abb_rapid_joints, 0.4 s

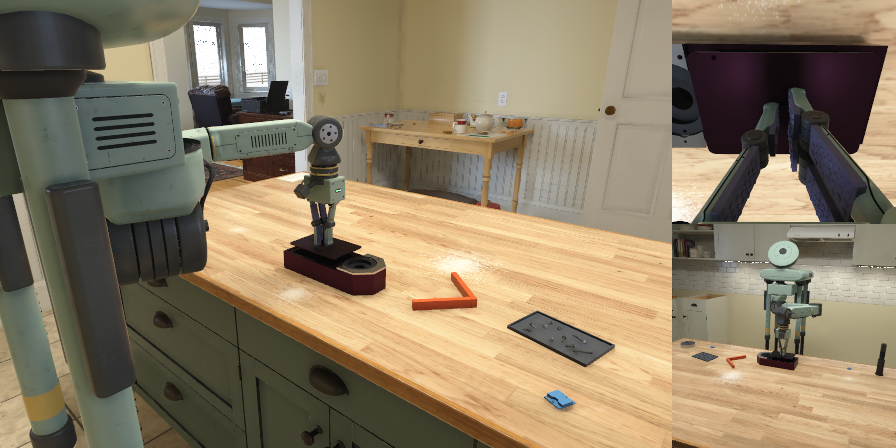R joints -70 95 87 96 85 93 153, 722 196 847, 0 0 -100, -1 100 0, 7. Torso joints 619. Base. Camera -4 -515 1222, 69 65 -32, 68 -73 -1
MoveAbsJ [-69.7,95.1,86.5,95.8,84.8,92.8,153.1], vmax, fine, tool0;
g_MoveTo 7.1;
Set_torso [618.9];
Set_base [0.0,0.0,0.0];

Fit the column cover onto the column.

MoveAbsJ [-71.2,93.6,86.7,96.3,85.7,90.9,154.2], vmax, fine, tool0;
g_MoveTo 0.0;
Set_base [0.0,0.1,0.0];
